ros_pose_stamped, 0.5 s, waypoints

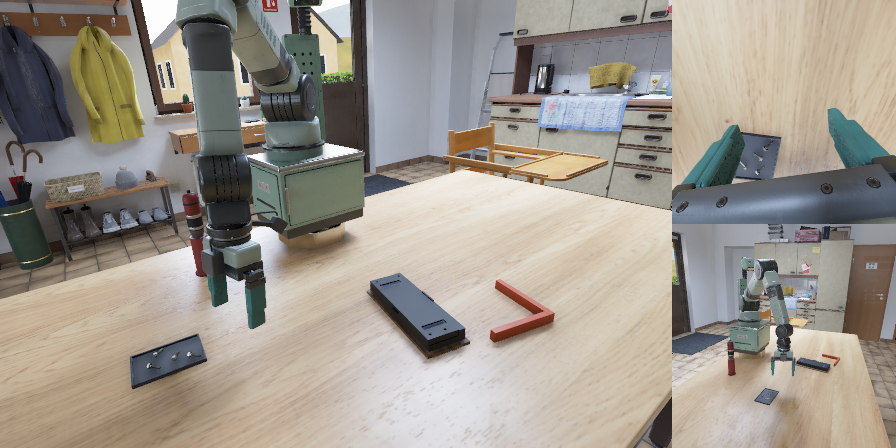R 339 -345 837, 2 -8 -100, 96 26 0, 94. Camera 888 -491 1195, -78 50 -37, 56 82 -6
pose: {position: {x: 0.3394, y: -0.3446, z: 0.8366}, orientation: {x: 0.607, y: 0.794, z: -0.026, w: 0.035}}
gripper: {position: 0.0940}

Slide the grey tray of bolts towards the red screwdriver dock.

pose: {position: {x: 0.2995, y: -0.4550, z: 0.8219}, orientation: {x: 0.732, y: 0.681, z: -0.001, w: 0.000}}
